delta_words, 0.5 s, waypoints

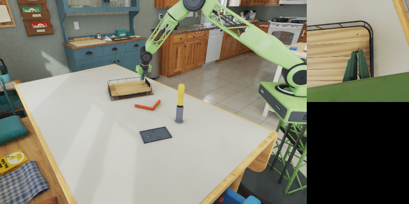R -94 534 1395, -17 93 32, 87 -1 48, 6. Base. Camera 600, 0 47 89, 100 1 0

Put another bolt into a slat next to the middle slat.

R down 5 tipaway 0 close 6 B500500500
